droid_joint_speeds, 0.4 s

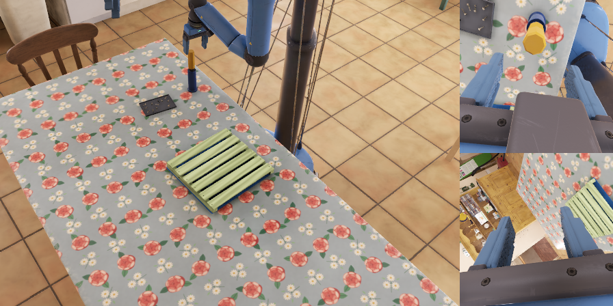R joints -24 53 62 54 -92 -141, 609 224 516, -14 83 -55, -9 -56 -82, 58. L joints -35 -8 124 0 -110 -17, 335 38 248, 8 -6 -99, -79 -61 -3, 80. Torso joints 826. Base. Camera 90 1712 1414, 3 -68 -74, -100 -7 2

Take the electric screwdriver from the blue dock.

[0.00, 0.00, 0.00, 0.00, 0.00, 0.00, 0.38, 0.00, 0.15, -0.46, 0.01, 0.12, -0.65, 0.40, 0.000, 0.000, 0.000, 0.000]
